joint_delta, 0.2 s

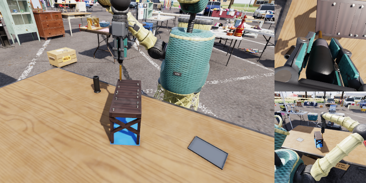R joints 150 42 51 105 -49 -88 123, 642 -217 333, 0 -1 -100, 97 24 0, 33. Torso joints 435. Base. Camera 1244 162 564, -77 -36 -53, -45 89 5

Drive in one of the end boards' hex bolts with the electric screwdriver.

R498500498502499504501490 B500500500
